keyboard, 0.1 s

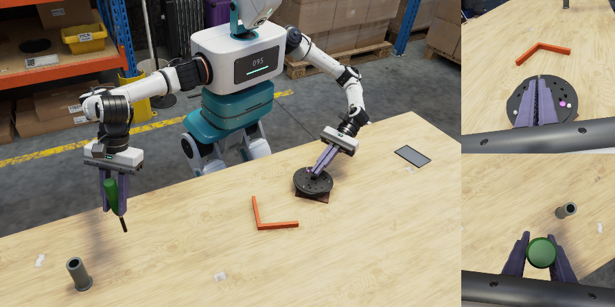R -289 687 594, -12 96 -27, -97 -5 24, 30. L 295 850 898, -63 44 -64, -71 1 71, 3. Base. Camera 927, 0 65 76, 100 0 0

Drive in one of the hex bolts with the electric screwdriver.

R> d19 f1 w11 i1 q3 x30 L> z3
